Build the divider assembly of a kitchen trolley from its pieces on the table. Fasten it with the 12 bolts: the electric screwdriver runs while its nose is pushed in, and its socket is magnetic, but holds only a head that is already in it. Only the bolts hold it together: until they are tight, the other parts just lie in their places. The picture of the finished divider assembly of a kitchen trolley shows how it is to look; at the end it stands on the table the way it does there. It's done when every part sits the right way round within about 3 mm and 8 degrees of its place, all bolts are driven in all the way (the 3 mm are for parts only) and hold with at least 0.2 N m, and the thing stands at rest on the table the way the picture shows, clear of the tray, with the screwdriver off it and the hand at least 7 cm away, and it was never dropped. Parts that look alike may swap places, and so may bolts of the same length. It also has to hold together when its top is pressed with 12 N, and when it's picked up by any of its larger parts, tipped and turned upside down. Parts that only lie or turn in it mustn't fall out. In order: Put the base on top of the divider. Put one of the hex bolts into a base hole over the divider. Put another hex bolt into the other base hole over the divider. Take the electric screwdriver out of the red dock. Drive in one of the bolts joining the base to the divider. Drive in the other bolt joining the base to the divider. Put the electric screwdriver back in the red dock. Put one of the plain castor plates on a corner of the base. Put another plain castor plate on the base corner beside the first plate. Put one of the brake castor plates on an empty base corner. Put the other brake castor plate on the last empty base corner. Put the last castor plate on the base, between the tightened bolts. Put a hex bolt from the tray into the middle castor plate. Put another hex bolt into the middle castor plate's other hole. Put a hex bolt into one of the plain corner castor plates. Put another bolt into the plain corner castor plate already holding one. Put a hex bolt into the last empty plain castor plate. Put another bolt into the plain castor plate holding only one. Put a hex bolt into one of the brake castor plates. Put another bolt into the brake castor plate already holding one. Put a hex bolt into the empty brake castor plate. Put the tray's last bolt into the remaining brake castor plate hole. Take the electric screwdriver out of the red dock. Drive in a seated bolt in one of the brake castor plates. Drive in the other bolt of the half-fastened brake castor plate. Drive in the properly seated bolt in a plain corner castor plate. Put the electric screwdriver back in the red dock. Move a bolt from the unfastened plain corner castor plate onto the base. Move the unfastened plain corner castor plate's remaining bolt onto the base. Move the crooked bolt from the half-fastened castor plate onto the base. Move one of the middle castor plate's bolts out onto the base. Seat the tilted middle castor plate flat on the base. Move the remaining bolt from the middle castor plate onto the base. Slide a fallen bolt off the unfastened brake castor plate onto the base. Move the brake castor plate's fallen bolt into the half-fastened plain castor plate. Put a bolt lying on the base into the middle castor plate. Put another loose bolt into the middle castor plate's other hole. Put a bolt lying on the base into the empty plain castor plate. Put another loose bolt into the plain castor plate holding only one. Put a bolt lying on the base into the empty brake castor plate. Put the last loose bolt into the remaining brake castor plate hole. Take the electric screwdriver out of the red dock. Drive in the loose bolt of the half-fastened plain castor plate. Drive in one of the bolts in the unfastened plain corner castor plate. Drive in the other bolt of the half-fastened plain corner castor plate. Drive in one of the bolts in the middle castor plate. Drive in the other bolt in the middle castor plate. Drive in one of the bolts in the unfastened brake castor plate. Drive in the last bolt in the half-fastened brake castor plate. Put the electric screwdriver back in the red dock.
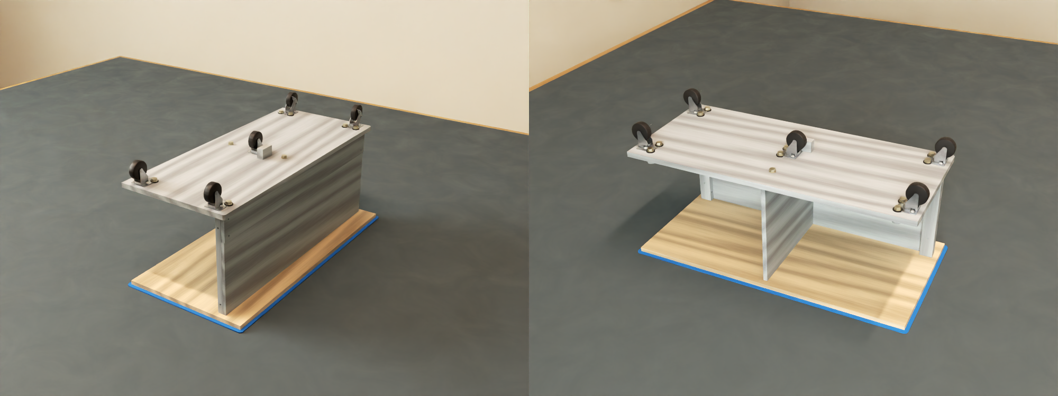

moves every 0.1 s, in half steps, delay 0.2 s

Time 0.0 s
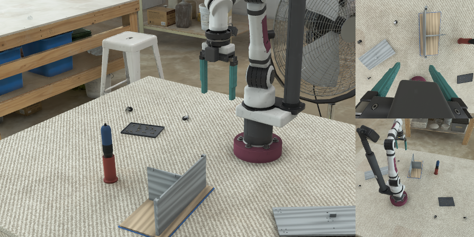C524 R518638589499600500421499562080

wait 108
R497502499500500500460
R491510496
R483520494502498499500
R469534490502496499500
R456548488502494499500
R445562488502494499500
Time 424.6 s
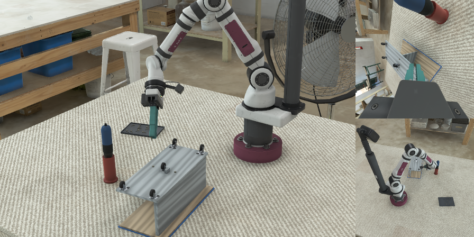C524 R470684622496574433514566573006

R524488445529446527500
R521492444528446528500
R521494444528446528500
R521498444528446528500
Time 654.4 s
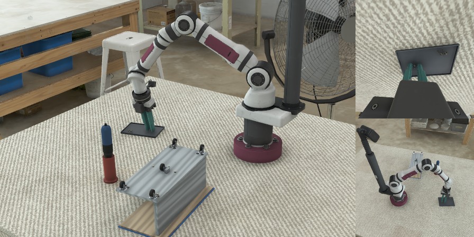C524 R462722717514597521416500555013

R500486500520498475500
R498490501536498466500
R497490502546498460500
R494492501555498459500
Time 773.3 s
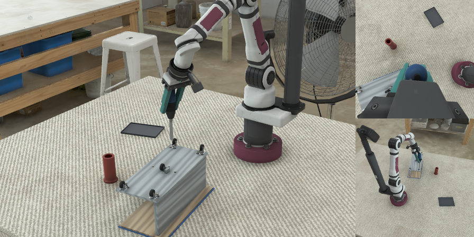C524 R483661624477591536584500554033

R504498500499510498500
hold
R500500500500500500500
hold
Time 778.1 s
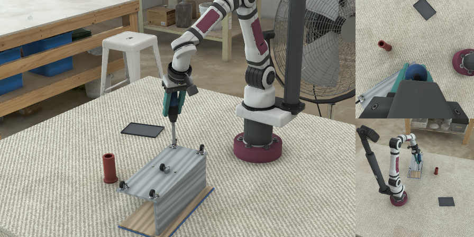C524 R485665624483592534592502540033

R500506500498500501500
R500506500
R500504500
R500506500
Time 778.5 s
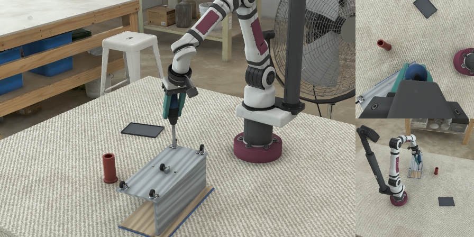C524 R485667625483593533592502540033

R500506500
R500508500
hold
R500506500
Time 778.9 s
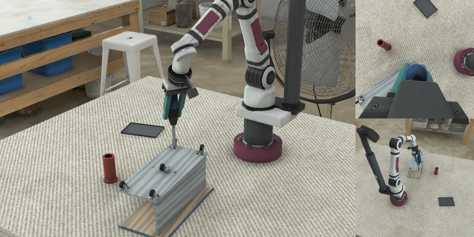C524 R485667624483593533592502540033

R500506500
hold
R499506498
hold
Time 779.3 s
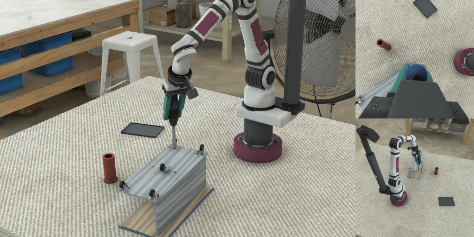C524 R485668625483593533592502540033

R500506500
R500506500
hold
R499506498501500502500
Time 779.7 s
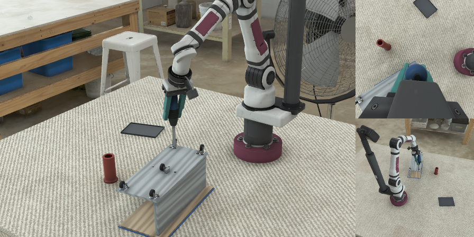C524 R485668624483593533592502540033

R501506497503500501500
R501506497
R500506496
R499506498503500501500
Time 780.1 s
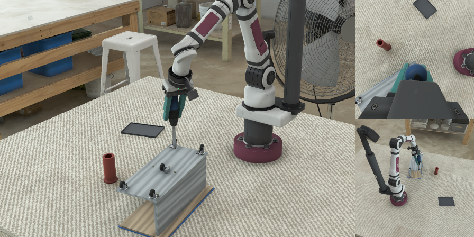C524 R485668624483592535592501540033

R501506497503500501500
hold
R499504498500500500500
R499504498502500499500
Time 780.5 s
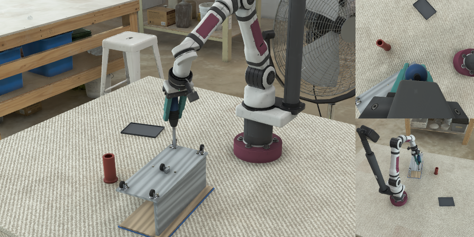C524 R486668624483592536592501540033

R499506498
R499506498501500502500
hold
hold
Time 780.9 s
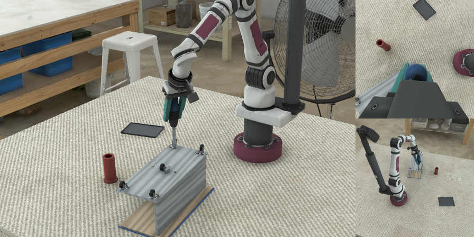C524 R485668623483591537592500540033

R500506500
hold
hold
R499506498500500500500
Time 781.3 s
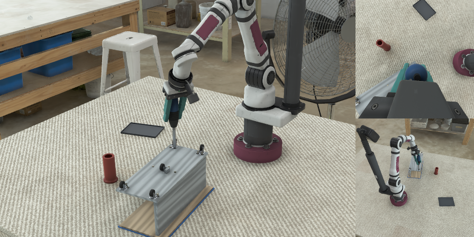C524 R486668623483591538592500540033

hold
hold
hold
hold
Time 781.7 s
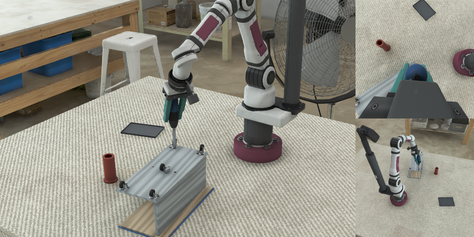C524 R485669623483591538592500540033

hold
hold
hold
R500506500
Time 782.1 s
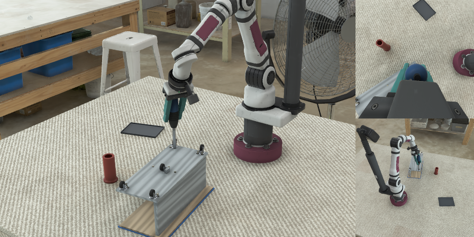C524 R485669623483591538592500540033

hold
hold
hold
hold
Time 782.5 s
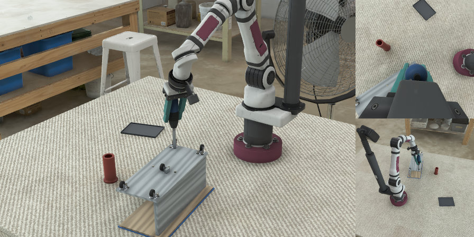C524 R486669623483591538592500540033

hold
hold
R497506499
hold
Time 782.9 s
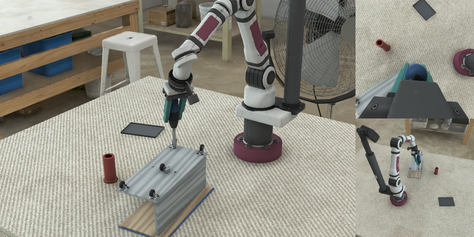C524 R486669623483591538592500540033

hold
R500504500
hold
R500506500
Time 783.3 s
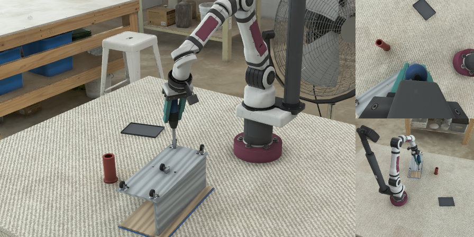C524 R485669623484591538592500540033

hold
hold
hold
hold
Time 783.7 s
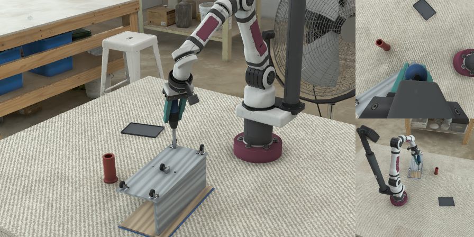C524 R485669623483591538592500540033

hold
R499506498
hold
R500506500500500500500
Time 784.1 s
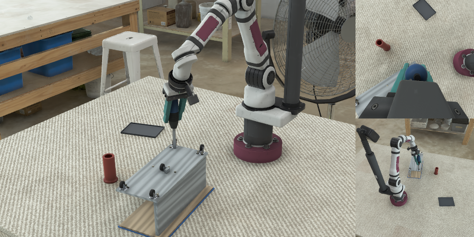C524 R485669623483591538592500540033

hold
hold
hold
hold
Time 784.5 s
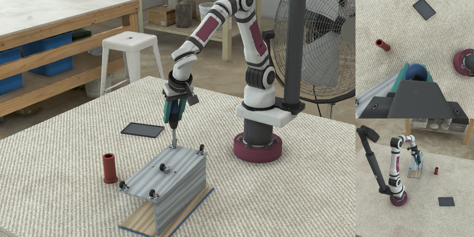C524 R485669623483591539592500540033

hold
hold
hold
hold
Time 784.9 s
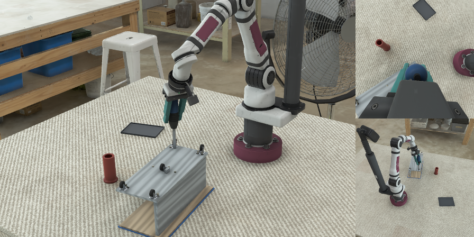C524 R485669623483591539592500540033

hold
hold
hold
hold
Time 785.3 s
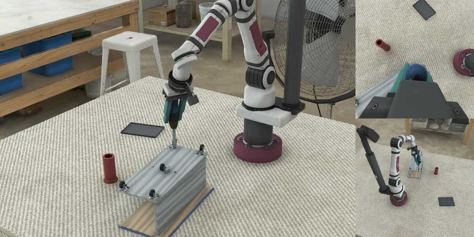C524 R485669623483591539592500540033

hold
hold
hold
hold
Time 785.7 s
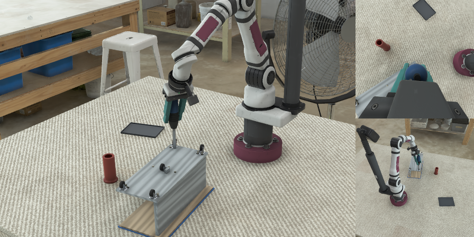C524 R485669623483591539592500540033

hold
hold
hold
hold
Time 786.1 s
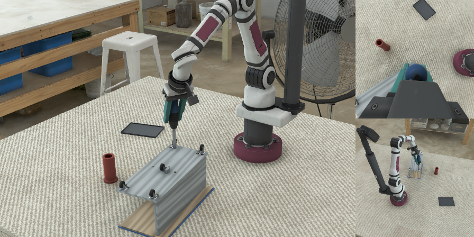C524 R485669623483591539592500540033

hold
hold
hold
hold
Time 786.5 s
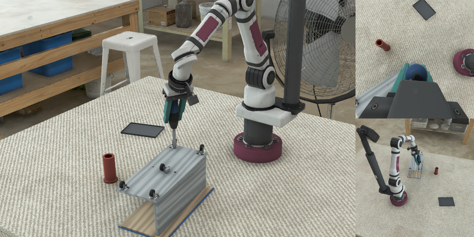C524 R485669623483591539592500540033

hold
hold
hold
hold
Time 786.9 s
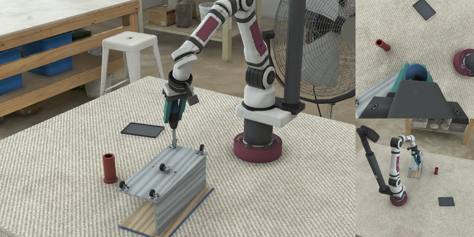C524 R485669623483591539592500540033

hold
hold
hold
hold
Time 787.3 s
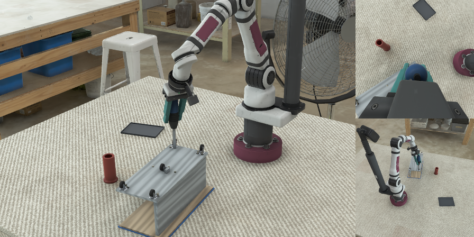C524 R485669623483591539592500540033

hold
hold
hold
hold
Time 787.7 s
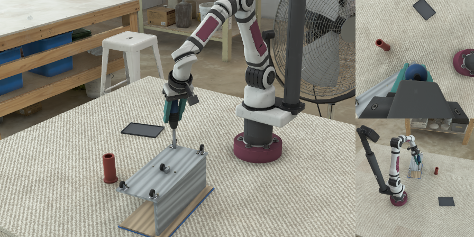C524 R485669623483591539592500540033

hold
hold
hold
hold
hold
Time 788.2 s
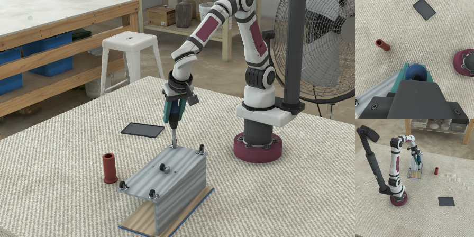C524 R485669623483591539592500540033

hold
hold
hold
hold
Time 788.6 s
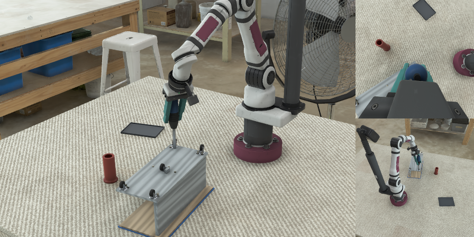C524 R485669623483591539592500540033

hold
hold
R500504500
R500500500
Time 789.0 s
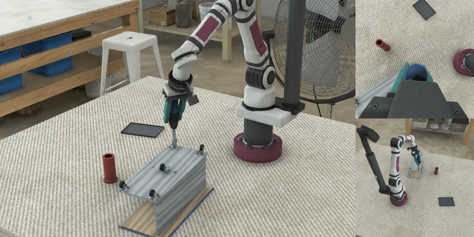C524 R485669623483591539592500540033

R500494500
R500488500
R503478498500498500500
R508466493501494502500
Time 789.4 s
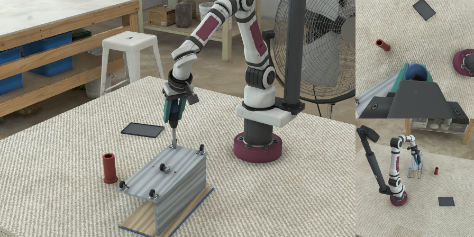C524 R485668623483591539592500540033

R517468486501488502500
R528474481500480500500
R542482473499470498500
R552490466499464498500
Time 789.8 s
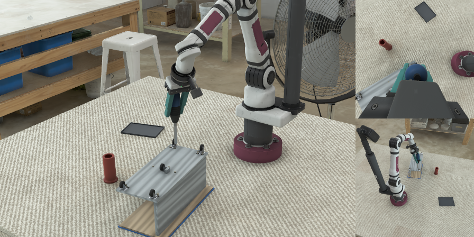C524 R487663622481591538590501544033

R552496466500466500500
R546498471500470500500
R532498479501478497500
R520498486501486497500
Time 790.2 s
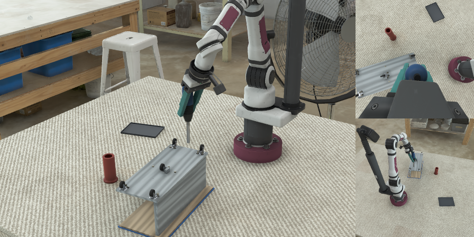C524 R497661615472590532577501564033

R509500492
R503500498
hold
hold
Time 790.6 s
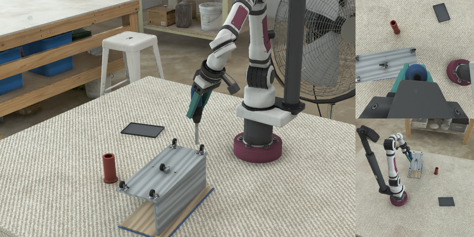C524 R502661612469590529569500573033

hold
hold
hold
hold
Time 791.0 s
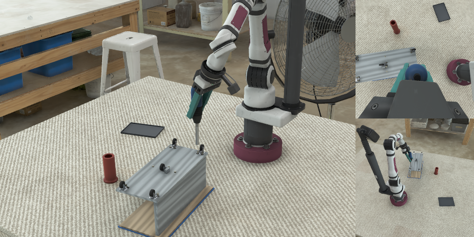C524 R502661612469591529569500573033

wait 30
R502500499
R503502498499500503500
R505504497501500506500
R507506496503498505500
R507508496502498503500
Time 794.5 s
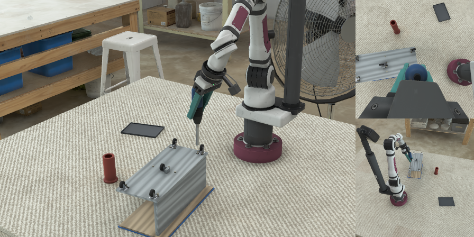C524 R502661612468590529569501573033

R506508499502500503500
R506508499502500503500
R503508498502500503500
R503508498500500504500
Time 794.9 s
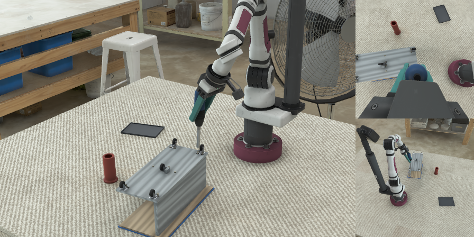C524 R504663611464588531568502573033

R503508498500500504500
R503508498
R502508499501500502500
R502508499
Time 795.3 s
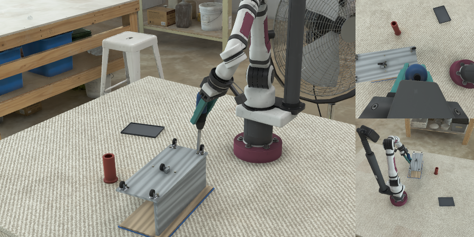C524 R504665611462587531568504573033

R500506500
R500504500
R501506502
R501506502
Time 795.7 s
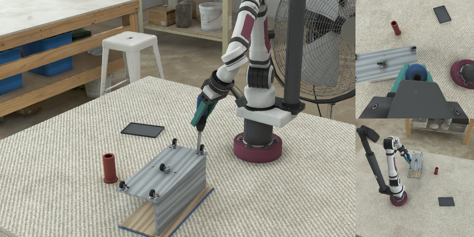C524 R505667611461587531568504573033

R498506501
R498508501
hold
hold
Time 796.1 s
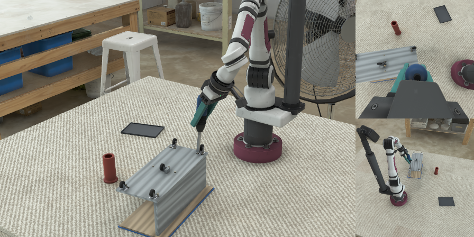C524 R504667611461586531568504573033

R501506502
R501508502
hold
hold
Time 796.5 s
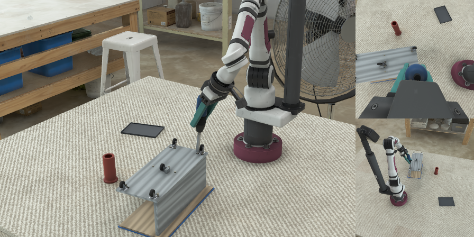C524 R504667611460586531568505573033

R501506502
R499506503500500496500
R498508504499500494500
R498508504498502492500
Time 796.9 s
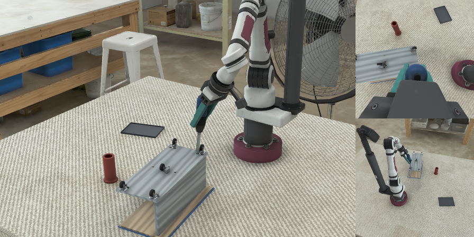C524 R504667611460586532568505573033

R498508504498502492500
R498508504496500493500
R500498500500500500500
hold
